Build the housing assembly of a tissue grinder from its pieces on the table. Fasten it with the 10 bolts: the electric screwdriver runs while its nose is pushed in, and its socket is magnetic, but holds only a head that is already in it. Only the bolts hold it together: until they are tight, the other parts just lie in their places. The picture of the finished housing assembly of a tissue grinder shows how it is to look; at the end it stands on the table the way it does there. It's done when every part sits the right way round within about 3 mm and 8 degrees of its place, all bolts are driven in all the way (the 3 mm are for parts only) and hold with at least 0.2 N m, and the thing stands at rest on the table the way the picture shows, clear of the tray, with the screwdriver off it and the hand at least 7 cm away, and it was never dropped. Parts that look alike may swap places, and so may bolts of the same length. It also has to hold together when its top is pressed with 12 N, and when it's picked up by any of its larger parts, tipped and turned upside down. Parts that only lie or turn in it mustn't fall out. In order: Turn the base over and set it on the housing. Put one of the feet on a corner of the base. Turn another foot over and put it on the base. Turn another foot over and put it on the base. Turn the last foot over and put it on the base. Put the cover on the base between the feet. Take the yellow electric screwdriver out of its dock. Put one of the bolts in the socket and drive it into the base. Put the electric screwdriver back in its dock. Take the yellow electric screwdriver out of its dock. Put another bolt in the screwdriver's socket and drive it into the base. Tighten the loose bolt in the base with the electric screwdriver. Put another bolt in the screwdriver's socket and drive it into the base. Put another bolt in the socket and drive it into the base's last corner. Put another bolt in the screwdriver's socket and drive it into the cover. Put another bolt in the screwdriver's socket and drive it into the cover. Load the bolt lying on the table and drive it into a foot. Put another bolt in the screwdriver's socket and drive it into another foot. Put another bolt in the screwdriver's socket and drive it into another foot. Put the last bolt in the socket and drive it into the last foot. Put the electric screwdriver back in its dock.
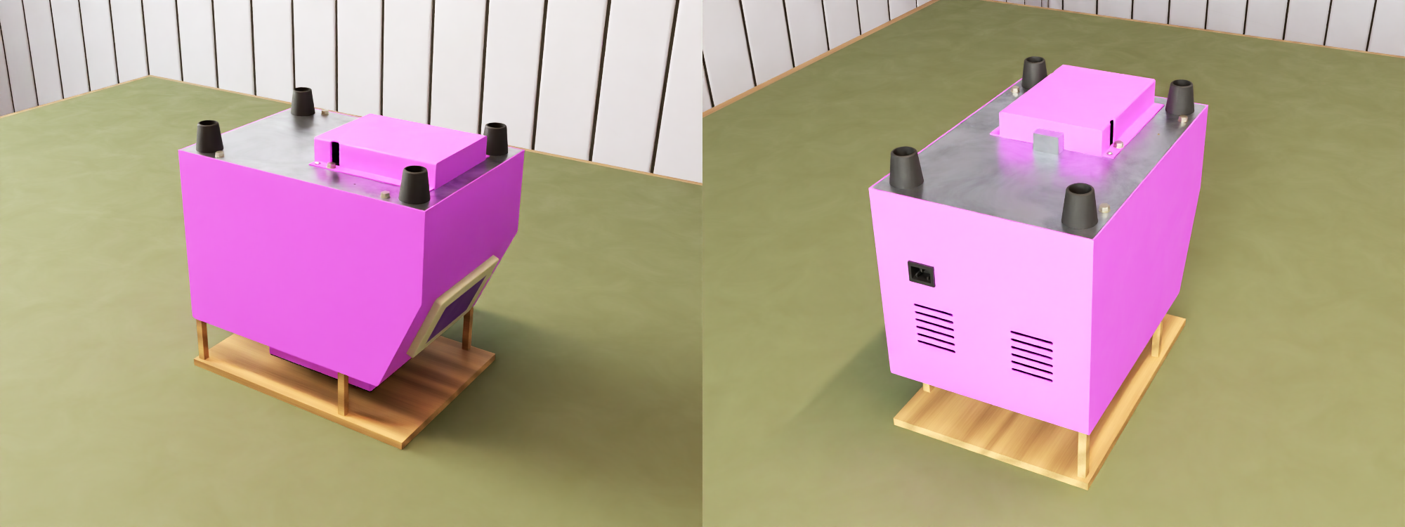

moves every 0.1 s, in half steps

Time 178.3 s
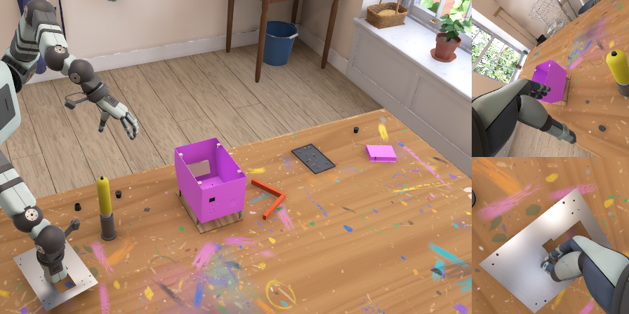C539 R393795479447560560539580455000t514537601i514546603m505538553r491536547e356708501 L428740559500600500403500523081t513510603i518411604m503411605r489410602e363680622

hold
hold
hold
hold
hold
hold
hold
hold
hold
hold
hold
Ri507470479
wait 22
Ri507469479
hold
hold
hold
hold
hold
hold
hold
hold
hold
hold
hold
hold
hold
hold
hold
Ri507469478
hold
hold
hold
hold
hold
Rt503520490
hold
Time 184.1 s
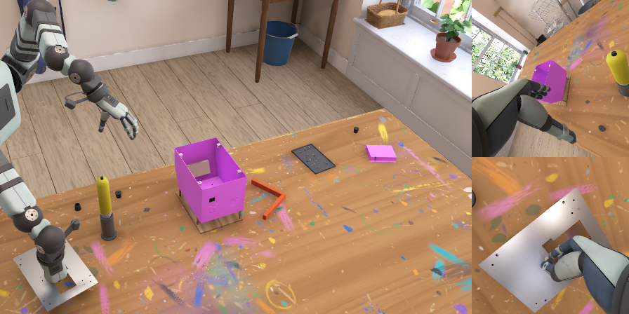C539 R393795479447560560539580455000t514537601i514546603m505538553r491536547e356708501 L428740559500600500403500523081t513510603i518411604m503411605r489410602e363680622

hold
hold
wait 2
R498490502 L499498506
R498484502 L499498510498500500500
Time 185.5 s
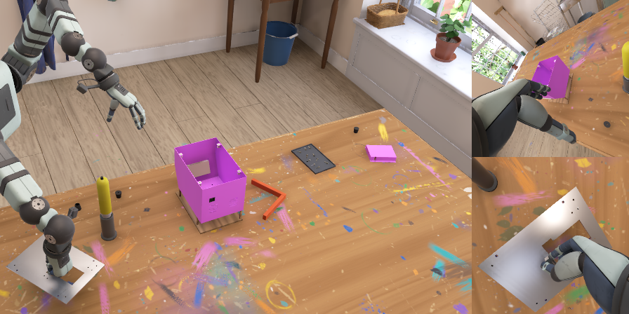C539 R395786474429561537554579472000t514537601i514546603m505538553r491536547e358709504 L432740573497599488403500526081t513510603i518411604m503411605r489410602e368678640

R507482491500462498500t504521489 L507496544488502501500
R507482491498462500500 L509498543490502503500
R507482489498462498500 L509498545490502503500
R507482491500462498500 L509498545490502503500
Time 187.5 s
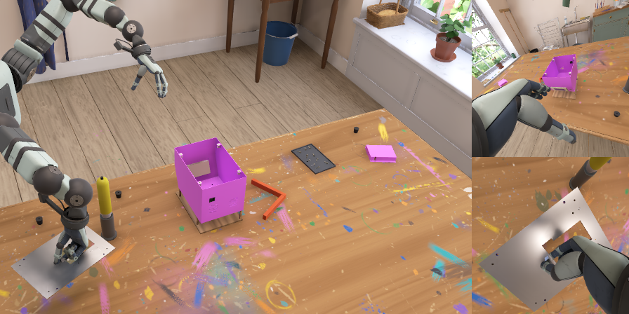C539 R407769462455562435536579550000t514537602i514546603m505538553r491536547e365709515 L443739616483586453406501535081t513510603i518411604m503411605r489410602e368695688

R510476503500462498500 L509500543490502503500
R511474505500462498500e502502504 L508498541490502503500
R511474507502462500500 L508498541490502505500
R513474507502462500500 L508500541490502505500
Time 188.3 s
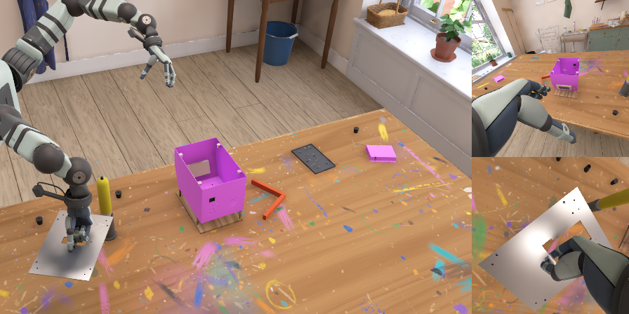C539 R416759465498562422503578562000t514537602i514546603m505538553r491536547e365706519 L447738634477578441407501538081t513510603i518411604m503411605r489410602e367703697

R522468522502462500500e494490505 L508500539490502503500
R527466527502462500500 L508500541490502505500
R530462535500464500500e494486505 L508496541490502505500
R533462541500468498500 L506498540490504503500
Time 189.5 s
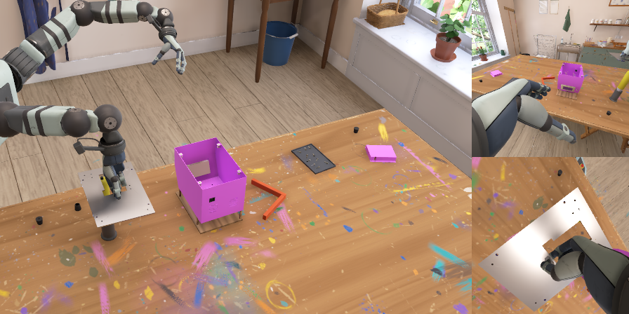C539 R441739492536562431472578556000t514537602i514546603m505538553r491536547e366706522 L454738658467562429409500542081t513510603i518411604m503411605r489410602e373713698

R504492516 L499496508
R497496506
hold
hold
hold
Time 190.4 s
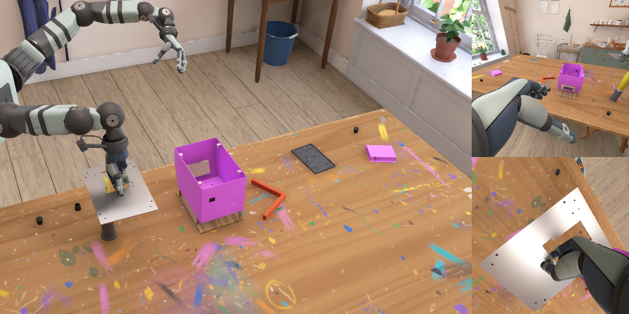C539 R442739494536563431472578556000t514537602i514546603m505538553r491536547e367707523 L454738659467562429409500542081t513510603i518411604m503411605r489410602e373713698

R492486501e502496500 L494486499
R492470501e502480500 L494472499e508478495
R492456501e504464500 L496458498e508462495
R492446501e504454500 L496448500e508450495
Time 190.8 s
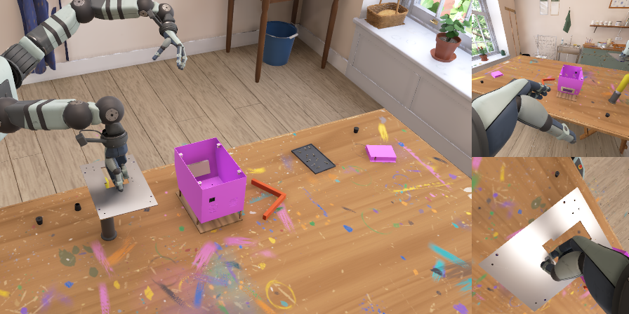C539 R442733494537563431473578556000t514537602i514546603m505538553r491536547e367702523 L454733659467562429409500542081t513510603i518411604m503411605r489410602e373708698

R492440501e504446500 L494438499e506442495
R492436501e504442498 L496436498e508438497
R494436501e508442495 L496438498e510438497
R494440503e509444493 L492442499e512442499
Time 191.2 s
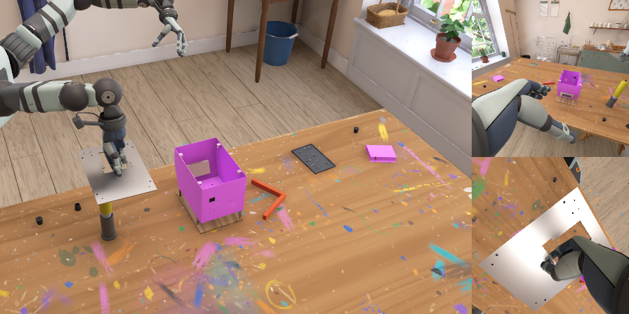C539 R442720493537563431473578556000t514537602i514546603m505538553r491536547e366690524 L454720659467562429409500542081t513510603i518411604m503411605r489410602e373695697

R492454503e511452491 L494452499e512452503
R492466501e511466489 L496466496e513466505
R494482499e511482489 L496482498498502500500
L496494498e510498503
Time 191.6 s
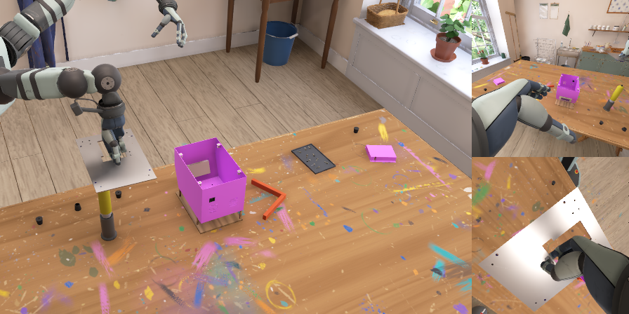C539 R442713494537563431473578556000t514537602i514546603m505538553r491536547e367682523 L454712659466562429410500543081t513510603i518411604m503411605r489410602e373687697

Re504504498
Le508510499
Re502500500
Ri507469477 Le508508499
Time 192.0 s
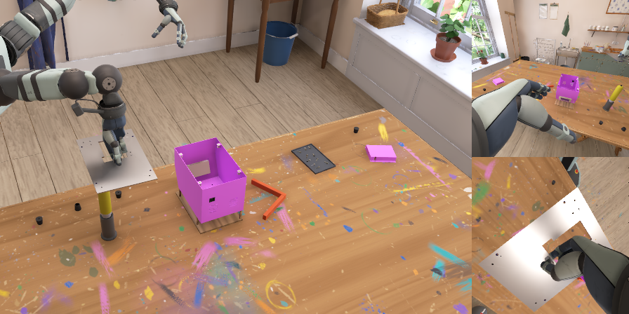C539 R442713494536563431472578556000t514537602i514546603m505538553r491536547e367682523 L454713659466561429410500543081t513510603i518411604m503411605r489410602e373687697

Rt503520489i507469478e502500500
Le510508499
Re504500500
B501502500
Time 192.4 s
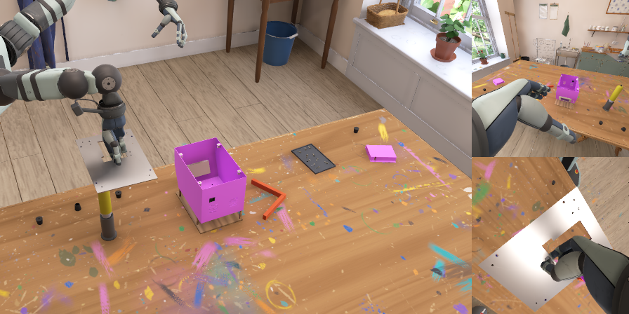C539 R442713494536563431472578556000t514537602i514546603m505538553r491536547e367682523 L454713659466561429410500543081t513510603i518411604m503411605r489410602e373687697

B505508500
B510518500
B516528500
B521537500
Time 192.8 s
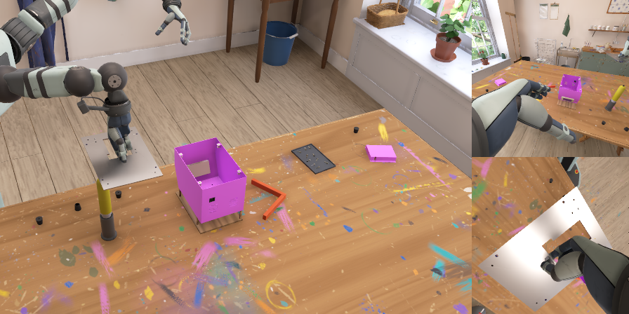C539 R447713498537563431473578557000t514537602i514546603m505538553r491536547e372682529 L459712663466562429410500543081t513510603i518411604m503411605r489410602e379687703

B526544500
B529550500
B532555500
B533557500
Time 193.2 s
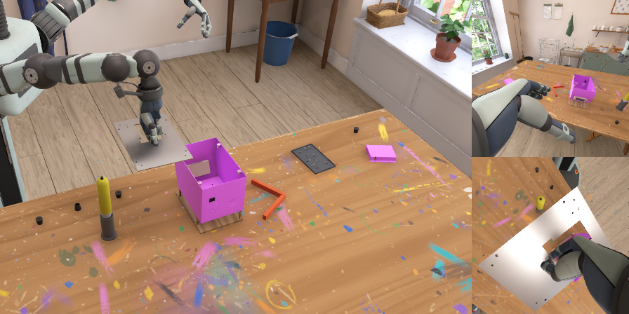C539 R464713517537563431472578556000t514537602i514546603m505538553r491536547e389682546 L476713682466562429410500543081t513510603i518411604m503411605r489410602e395687721

B533558500
B532557500
B531553500
B529549501
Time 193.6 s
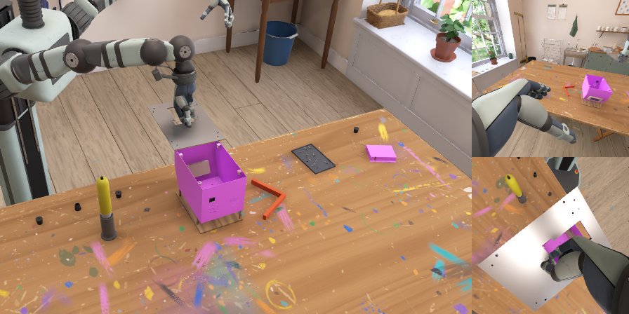C539 R484713538536562431472578556000t514537602i514546603m505538553r491536547e408682567 L496713703466561429410500543081t513510603i518411604m503411605r489410602e414687742

B525543501
B520535500
B515526500
B509516500
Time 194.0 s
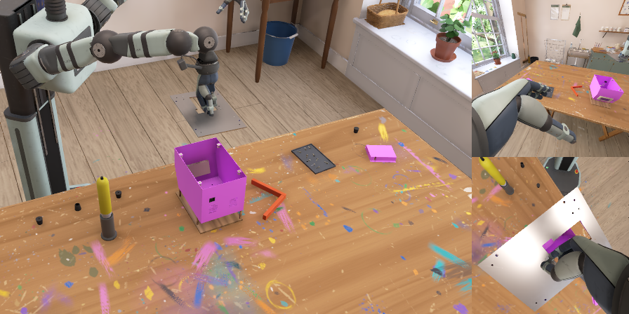C539 R497713552536563431472578556000t514537602i514546603m505538553r491536547e421681580 L509713717466561428410500543081t513510603i518411604m503411605r489410602e426686755

B504506500
hold
hold
hold
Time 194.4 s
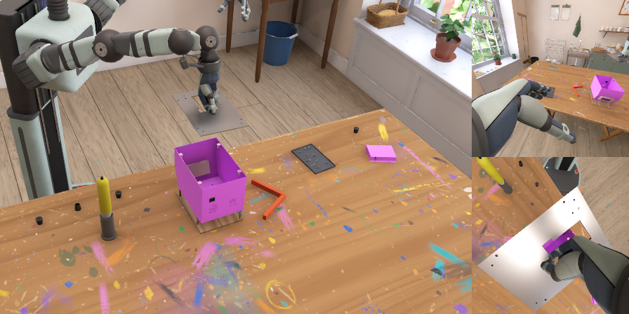C539 R497713552537563431473578556000t514537602i514546603m505538553r491536547e422681581 L509712717466562429410500543081t513510603i518411604m503411605r489410602e428686756

hold
hold
Rt504520490
hold
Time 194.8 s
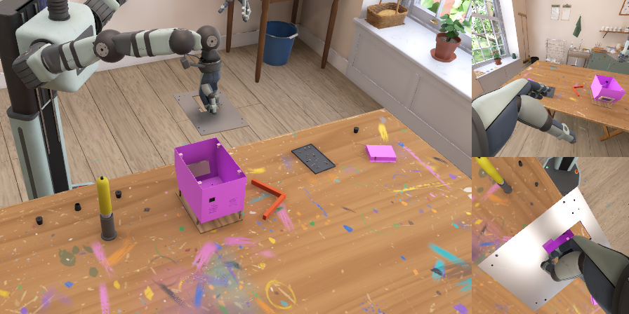C539 R498713553537563431472578556000t514537602i514546603m505538553r491536547e422682582 L510713718466561429410500543081t513510603i518411604m503411605r489410602e428687756

hold
hold
hold
hold
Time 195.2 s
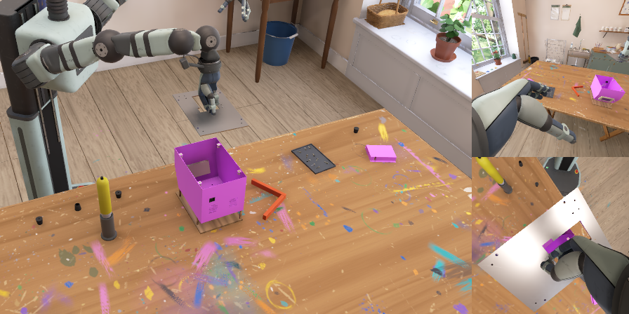C539 R498713552537563431473578556000t514537602i514545603m505538553r491536547e422682582 L509712717466561429410500543081t513510603i518411604m503411605r489410602e428687756

hold
hold
hold
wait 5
R492500501
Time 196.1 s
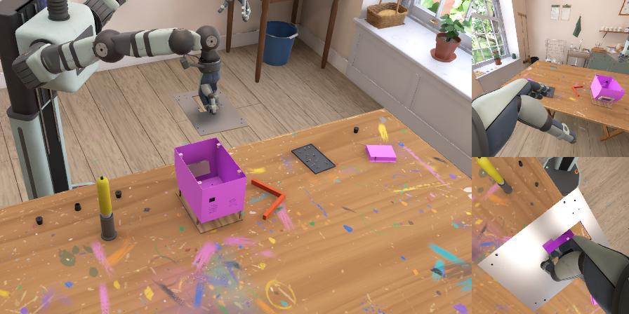C539 R498713552537563431472578556000t514537602i514545603m505538553r491536547e422682582 L509713717466561429410500543081t513510603i518411604m503411605r489410602e428687756

R492506501
R492516503
R494532503
R494544505
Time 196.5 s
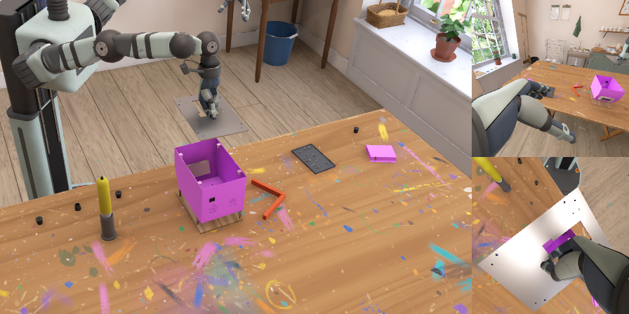C539 R498719553537563431472578556000t514537602i514545603m505538553r491536547e423682582 L509712717466561429410500543081t513510603i518411604m503411605r489410602e428687756

R494556505
R495562507500498500500
R495566507
R495566507
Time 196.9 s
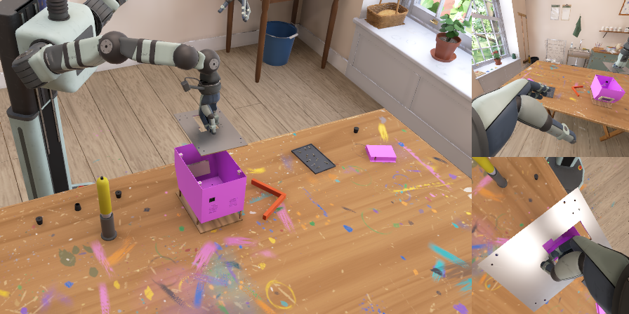C539 R498731554537562431472578556000t514537602i514545603m505538553r491536547e425685585 L509713717466561429410500543081t513510603i518411604m503411605r489410602e428687756

R495564507
R495560507e516532514
R492556505
R492550503
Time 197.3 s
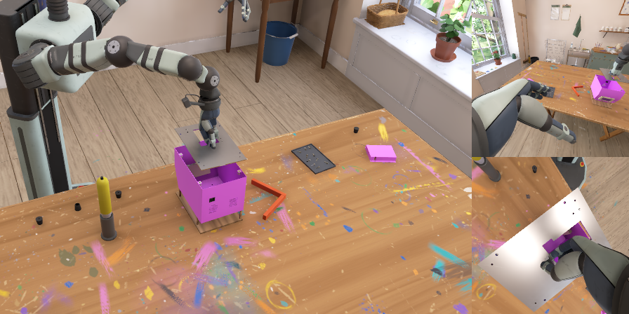C539 R499746555537562431472578556000t514537602i514545603m505538553r491536547e428690590 L510713717466561429410500543081t513510603i518411604m503411605r489410602e428687756

R492542503
R492534501
R494520501
R492512499
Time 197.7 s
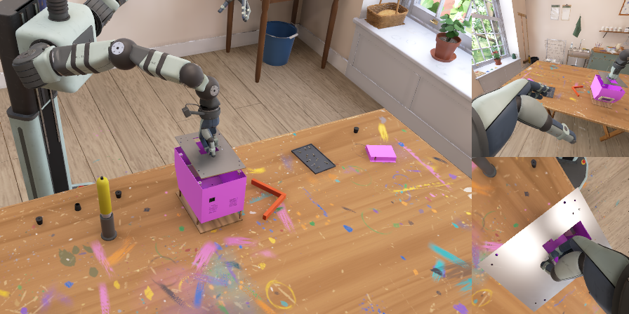C539 R499753555537562431472578556000t514537602i514545603m505538553r491536547e429693593 L509713717466561429410500543081t513510603i518411604m503411605r489410602e428687756

hold
hold
hold
hold
hold
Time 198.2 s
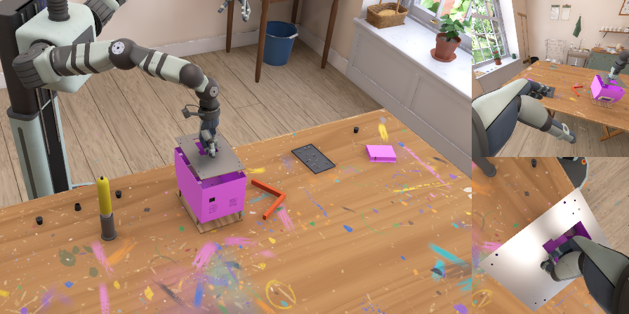C539 R499754555537562431472578556000t514537602i514545603m505538553r491536547e429694593 L509713717466561429410500543081t513510603i518411604m503411605r489410602e428687756

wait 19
Rt503521489
hold
hold
hold
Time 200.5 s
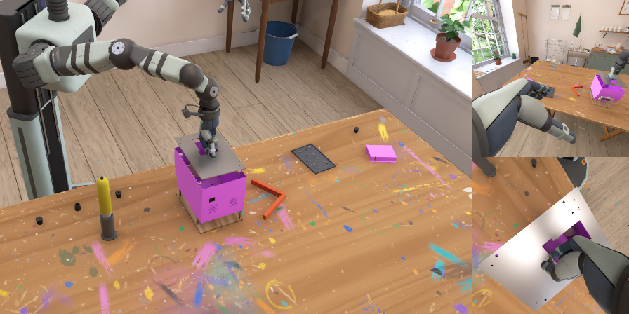C539 R499754555537562431472578556000t514537602i514545603m505538553r491536547e429694593 L509713717466561429410500543081t513510603i518411604m503411605r489410602e428687756

hold
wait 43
Rt504520490
hold
hold
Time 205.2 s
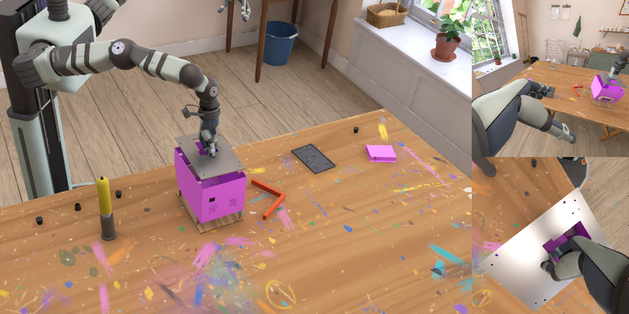C539 R499754555537562431472578556000t514537602i514545603m505538553r491536547e429694593 L509713717466561429410500543081t513510603i518411604m503411605r489410602e428687756

hold
hold
hold
hold
hold
hold
hold
hold
hold
hold
Ri507469477
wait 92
Rt503521489
hold
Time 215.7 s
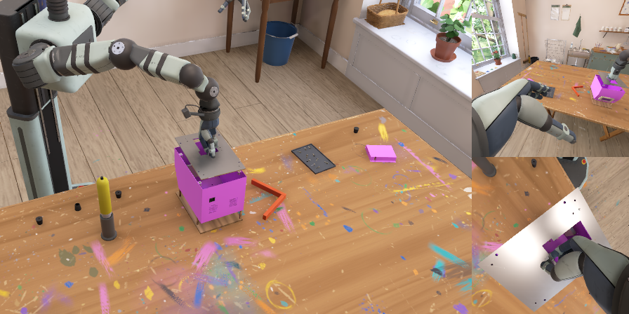C539 R499754555537562431472578556000t514537602i514545603m505538553r491536547e429694593 L509713717466561429410500543081t513510603i518411604m503411605r489410602e428687756

hold
hold
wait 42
Rt504521490
hold
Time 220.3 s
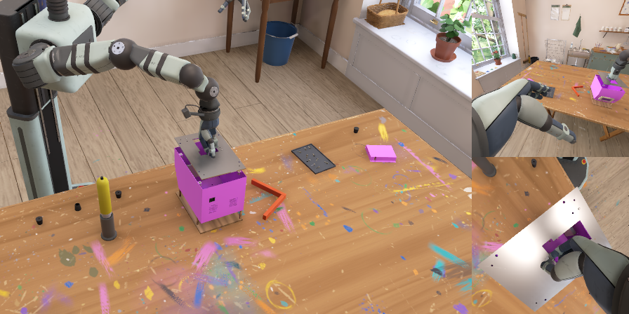C539 R499754555537562431472578556000t514537602i514545603m505538553r491536547e429694593 L509713717466561429410500543081t513510603i518411604m503411605r489410602e428687756

hold
Rt504521489
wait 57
Ri507470478
hold
hold
hold
hold
hold
hold
hold
hold
hold
hold
hold
hold
hold
hold
hold
hold
hold
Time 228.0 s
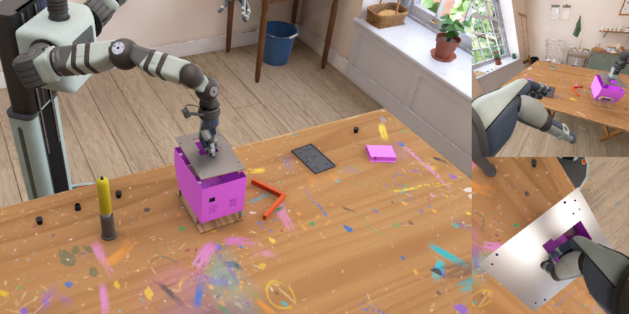C539 R499754555537562431472578556000t514537602i514546603m505538553r491536547e429694593 L509713717466561429410500543081t513510603i518411604m503411605r489410602e428687756

R492502501502498500500
R492510501
R490518503502498502500
R490522503502498504500
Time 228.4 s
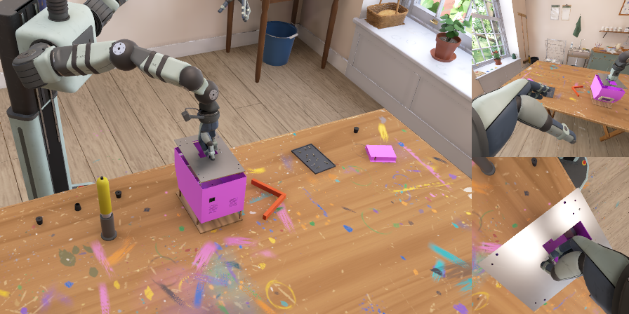C539 R498757555538563432470577556000t514537602i514545603m505538553r491536547e430695594 L509713717466561429410500543081t513510603i518411604m503411605r489410602e428687756

R490520501
R492516501
R492512501
R492508501
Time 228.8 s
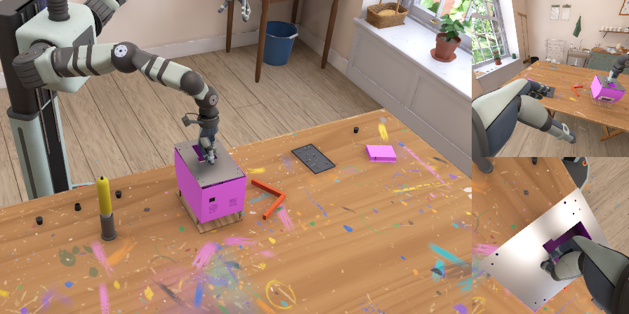C539 R498761555537564433470577556000t514537602i514545603m505538553r491536547e430697594 L509713717466561429410500543081t513510603i518411604m503411605r489410602e428687756

R494506501
R496504500
R496500498
R498496498
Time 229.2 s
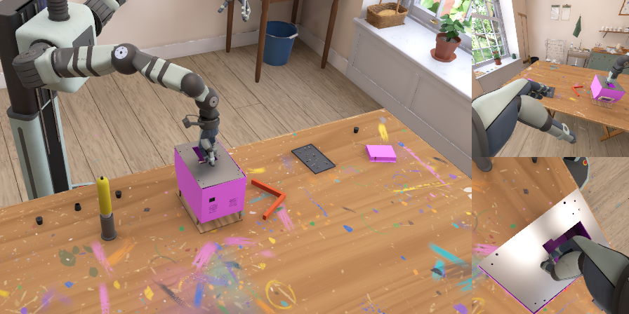C539 R499762555537564433470577556000t514537602i514545603m505538553r491536547e431698594 L509712717466561429410500543081t513510603i518411604m503411605r489410602e428687756

R498496498
R498498498
R498498500
R498496498
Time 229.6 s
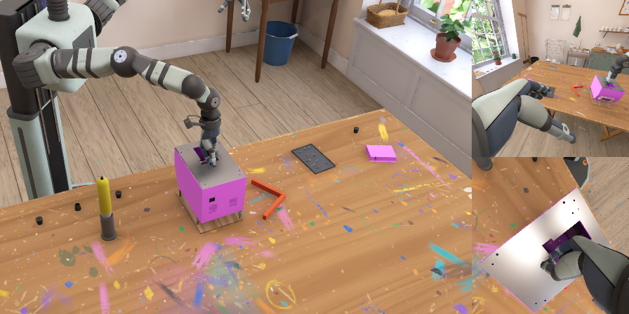C539 R500762555537564433470577556000t515537602i514546603m505538553r491536547e431699591 L509712717466561429410500543081t513510603i518411604m503411605r489410602e428687756

R498496498t503521489
R498498498t503520489
R498500500502500498500
R498500500
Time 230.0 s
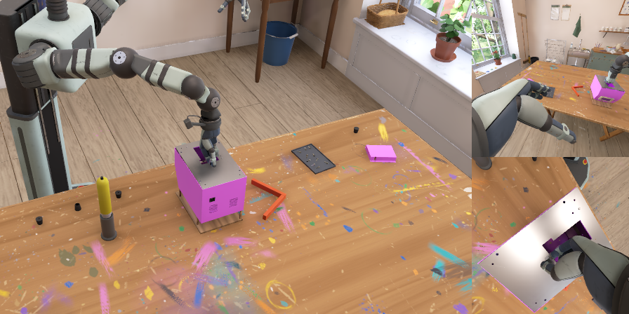C539 R500762555538564433470577557000t515537602i514546603m505538553r491536547e431699590 L509712717466561429410500543081t513510603i518411604m503411605r489410602e428687756

R498500498500500496500
R498502498500500496500
R498502500502500496500
R496502500502500496500
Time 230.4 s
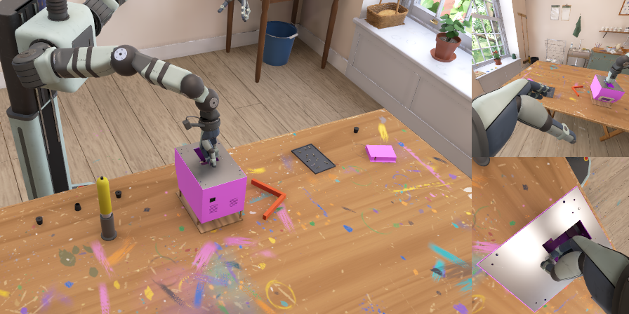C539 R500763555539563433473578556000t515537602i514545603m505538553r491536547e431699593 L509712718466561429410500543081t513510603i518411604m503411605r489410602e428687756

hold
R496500500500500498500
R494500501
hold
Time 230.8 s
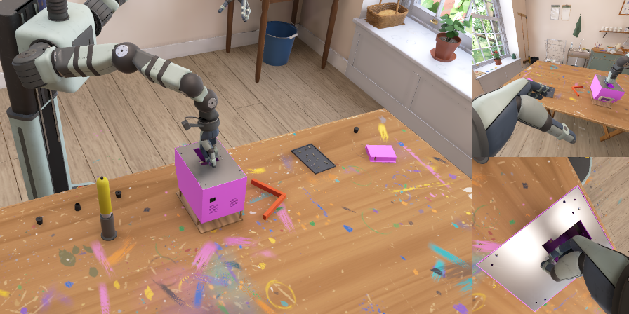C539 R500763555540562432474579556000t515537602i514545603m505538553r491536547e431698596 L509712717466561429410500543081t513510603i518411604m503411605r489410602e428687756

R494500501i507470478
Rt503521489
hold
hold
hold
hold
hold
hold
hold
hold
hold
hold
hold
hold
hold
hold
hold
hold
hold
hold
hold
hold
hold
hold
hold
hold
hold
hold
hold
hold
hold
hold
hold
hold
hold
hold
hold
hold
hold
hold
hold
hold
hold
hold
hold
hold
hold
hold
hold
Rt503522488
hold
hold
hold
hold
hold
hold
hold
hold
hold
hold
hold
hold
hold
hold
hold
hold
hold
hold
hold
hold
hold
hold
hold
hold
hold
Ri507471479
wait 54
R496502498t502515493i504479488
Rt500504499i501495498
Rt500499500i500501500
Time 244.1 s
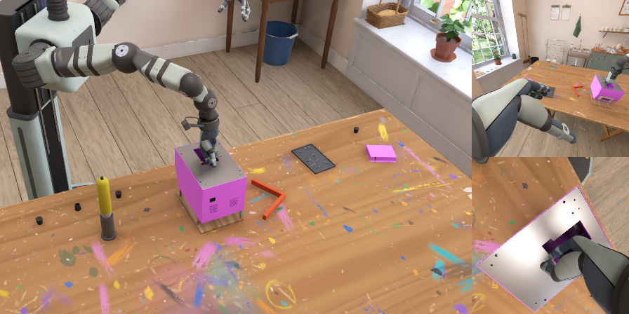C539 R500763555540562432474579556000t514535602i514546603m505538553r491536547e431698596 L509712718466561429410500543081t513510603i518411604m503411605r489410602e428687756

hold
Rt500499500
Ri500500499
Rt500497500i500503500
Rt500489501i499511501m500499504r500499503
Rt499481502i499516502r500499504
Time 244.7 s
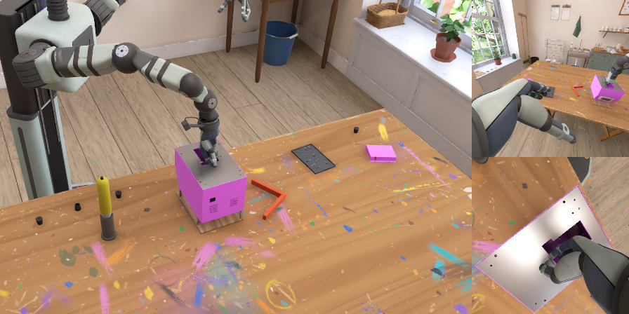C539 R500763555540562433473578556002t514530603i514551603m505537554r491536547e431698596 L509713718466561429410500543081t513510603i518411604m503411605r489410602e428687756

Rt499483502m500499506r500499504
Rt499491501i499506501m500500505r500500504
Rt499498500m500500505r500500504
Rr500500505
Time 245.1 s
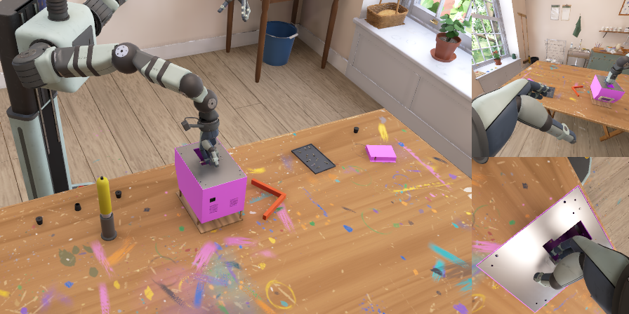C539 R500763555540562433474578556023t513515604i513563605m505536561r491534552e431698596 L509712717466561429410500543081t513510603i518411604m503411605r489410602e428687756

Rr500500505
Rr500500504
Rr500500505
Rr500501504
hold
Rr500502503
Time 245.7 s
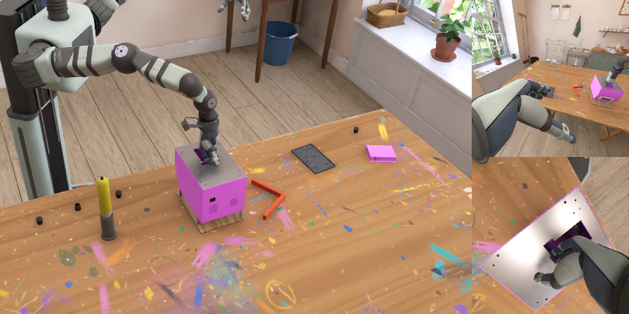C539 R500763554540562433474578557022t512515604i513563605m505536562r492532557e431698595 L509712717466561429410500543081t513510603i518411604m503411605r489410602e428687756

R494502505
R493500509
R490492517
R483482526
